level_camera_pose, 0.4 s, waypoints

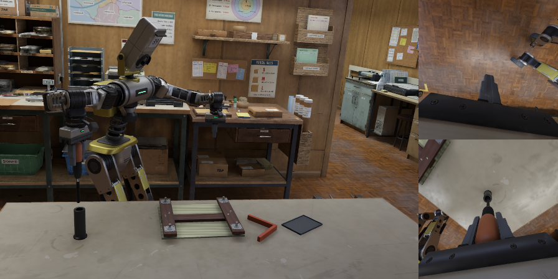R -418 464 1259, 0 100 0, -34 0 -94, 34. L 64 575 2092, 0 100 0, -100 0 -5, 0. Base. Camera 1515, 2 28 96, 100 -6 0
R395616565500600500466500406034 L516644773500600500400500495000 B500500500

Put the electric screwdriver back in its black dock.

R396619565500600500466500406025
